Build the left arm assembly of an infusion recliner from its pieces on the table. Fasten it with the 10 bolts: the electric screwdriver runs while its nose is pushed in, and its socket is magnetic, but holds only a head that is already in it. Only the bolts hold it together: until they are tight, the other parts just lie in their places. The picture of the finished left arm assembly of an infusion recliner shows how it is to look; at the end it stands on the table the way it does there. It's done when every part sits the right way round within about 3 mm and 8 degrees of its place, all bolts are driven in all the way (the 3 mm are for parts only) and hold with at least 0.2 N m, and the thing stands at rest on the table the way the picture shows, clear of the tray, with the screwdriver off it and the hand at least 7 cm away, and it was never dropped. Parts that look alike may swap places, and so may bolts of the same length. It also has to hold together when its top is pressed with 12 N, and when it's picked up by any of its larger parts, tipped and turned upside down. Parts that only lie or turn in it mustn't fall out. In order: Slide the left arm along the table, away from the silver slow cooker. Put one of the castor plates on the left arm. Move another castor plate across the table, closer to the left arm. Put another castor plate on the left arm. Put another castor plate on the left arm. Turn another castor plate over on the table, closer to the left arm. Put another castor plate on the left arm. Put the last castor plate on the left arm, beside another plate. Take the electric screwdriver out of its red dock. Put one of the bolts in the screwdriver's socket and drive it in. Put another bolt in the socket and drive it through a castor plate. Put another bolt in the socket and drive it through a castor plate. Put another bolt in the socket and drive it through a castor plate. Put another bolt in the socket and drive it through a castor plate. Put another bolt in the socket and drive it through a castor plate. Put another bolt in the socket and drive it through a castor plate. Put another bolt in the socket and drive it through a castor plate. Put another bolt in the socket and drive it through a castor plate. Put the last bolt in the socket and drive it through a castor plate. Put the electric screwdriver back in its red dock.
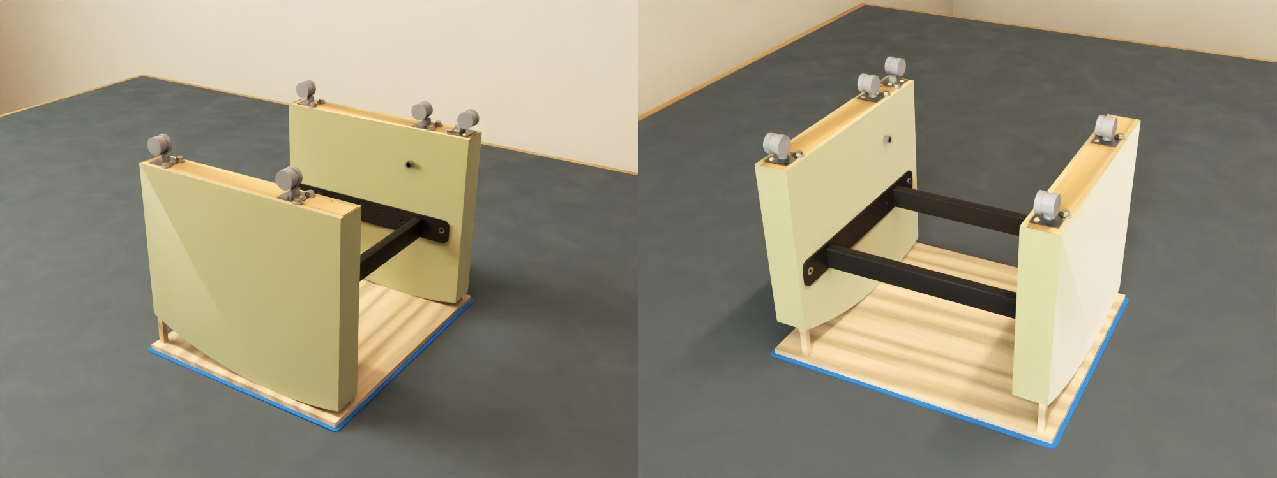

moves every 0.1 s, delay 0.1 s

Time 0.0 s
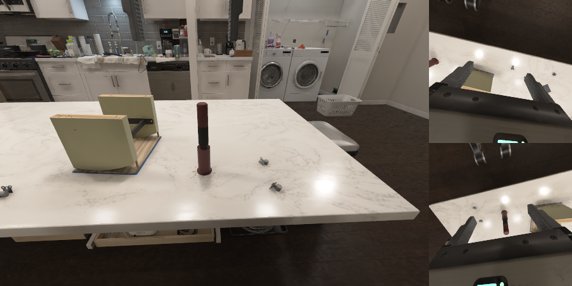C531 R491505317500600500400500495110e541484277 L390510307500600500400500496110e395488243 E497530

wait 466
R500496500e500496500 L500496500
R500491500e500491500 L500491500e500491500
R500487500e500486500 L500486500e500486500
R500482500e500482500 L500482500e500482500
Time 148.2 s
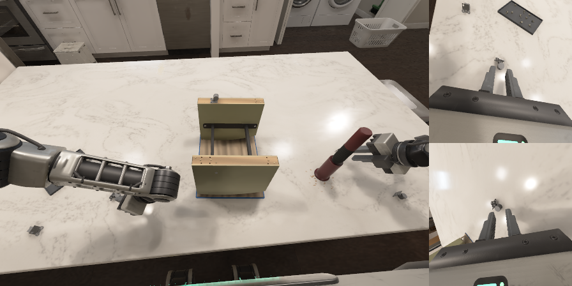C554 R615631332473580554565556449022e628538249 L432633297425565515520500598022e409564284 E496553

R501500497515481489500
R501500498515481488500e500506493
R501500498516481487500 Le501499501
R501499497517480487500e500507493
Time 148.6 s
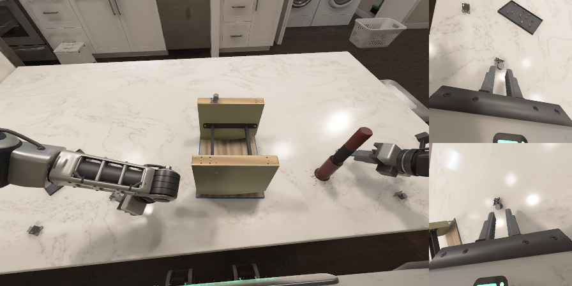C554 R616631331469572563585551483022e629539247 L432632297425565516520500598022e409564284 E496553

R502499498519480485500 Le501497500
R501500496521479482500e499509494
R502498499522481481500
R500503498520482482500
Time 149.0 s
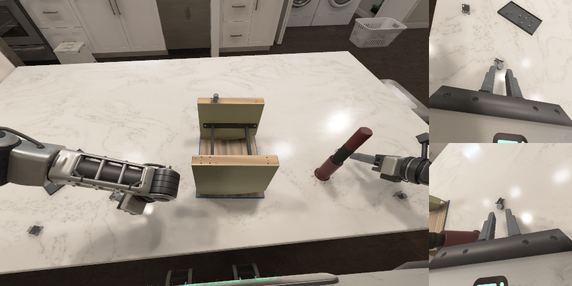C554 R617631330464561571593531520022e628542245 L432633297425565516520500598022e409563285 E496553

R499502503516487486500
R497505506511491490500
R496506507
R496504506502498498500
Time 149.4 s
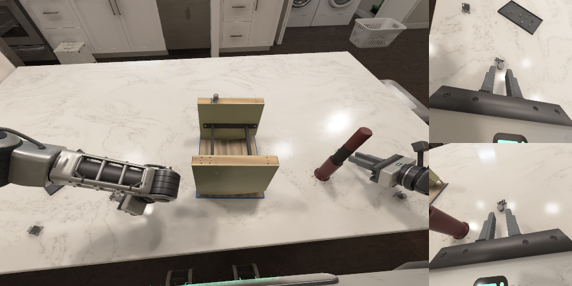C554 R616632330461551577590502544022e628548244 L432633297425565515520500598022e409564285 E496553

hold
R499501501500500500500
hold
R500500500
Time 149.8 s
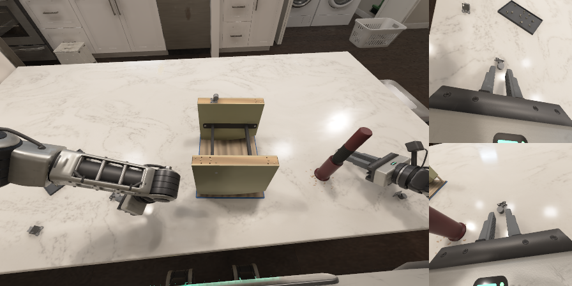C554 R615634332461550577589500545022e627551244 L432633297425565515520500598022e409564285 E496553

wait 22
L499500500
L497502501500501500500e500496502
L495504502
L493506502500501500500e500494502
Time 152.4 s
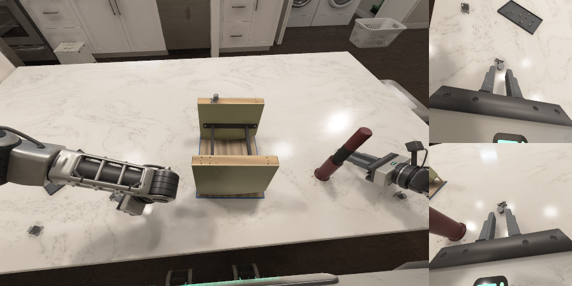C554 R615633332461550577589500545022e627551244 L431634297425565516521500598022e409563285 E496553

L491507502500501500500
L491507502
L492507502
L494505502500501500500
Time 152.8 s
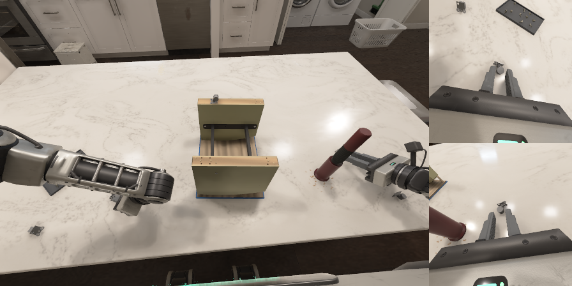C554 R615634332461550577589500545022e627551244 L427637298425564517522500598022e408562285 E496553

L496503501
hold
hold
L500500500500500500478
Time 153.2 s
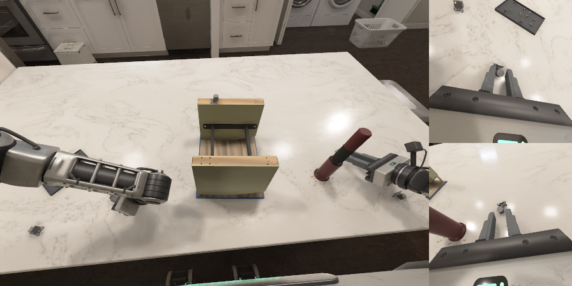C554 R615634332461550577589500545022e627551244 L426638299426564518523500597022e407562284 E496553

hold
hold
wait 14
L500500500
L500497500
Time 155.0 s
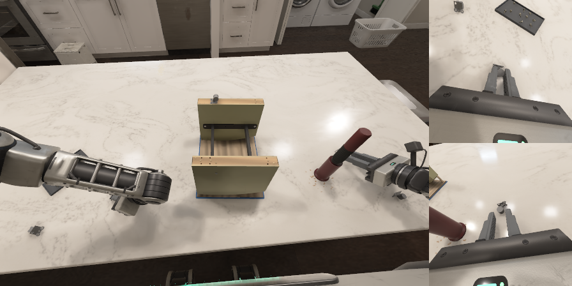C554 R615634332461550577589500545022e627551244 L425638299425564518523500597014e407562284 E496553

L501492500498500500500
L505485500494501499500
L509481499488502498500
L515481499480503497500e504483510
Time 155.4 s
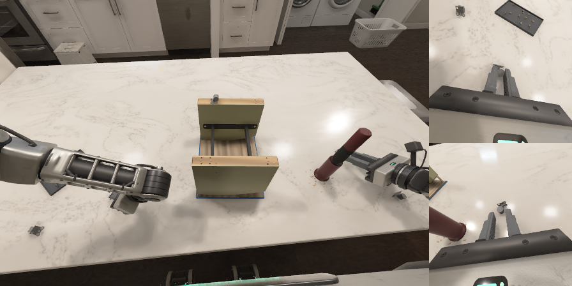C554 R615634332461550577589500545022e627551244 L427634299426566515524504597014e407560285 E496553

L520481500473505495500e510476516
L523481500470507492500e513471518
L524480499470507490500e513475514
L525480499470507489500
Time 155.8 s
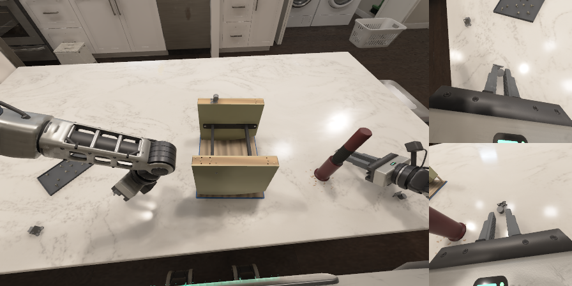C554 R615634332461550577589500545022e627551244 L435625298432573495533537587014e410550291 E496553

L525481500470508487500e512482509
L525481500471508485500
L526480500473508483500e510486507
L526480499474509481500e510488506
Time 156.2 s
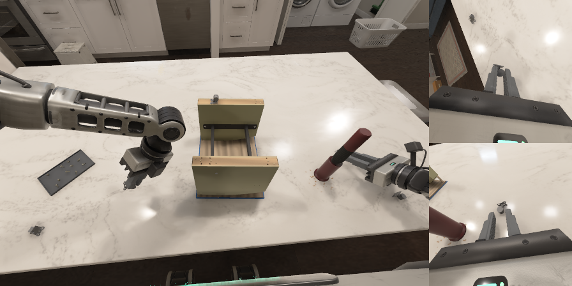C554 R615634332461550577589500545022e627551244 L446617298445577468552562559014e415543295 E496553

L526478500475509480500e510489505
L525478500476508478500e510493504
L526479500477507477500
L526480500479507475500e509498503
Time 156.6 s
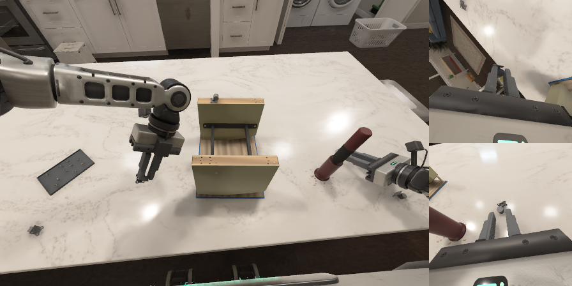C554 R615634332461550577589500545022e627551244 L457607298463574444577558526014e420538297 E496553

L526480501481507474500
L526478502482506473500
L526478501483505473500
L528478502487503477500e511506503
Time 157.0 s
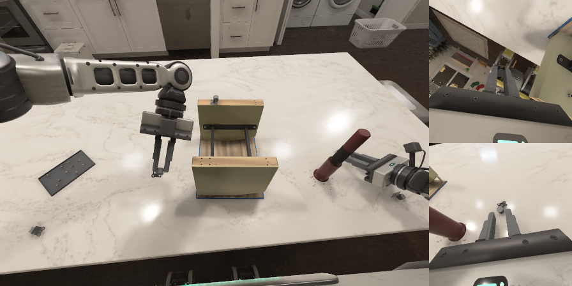C554 R615635332461550577589500545022e626552245 L469599299485565426596527504014e423541298 E496553

L531477503490502482500
L535479505494501488500
L539484506498500494500
L540492506499500498500e540499505
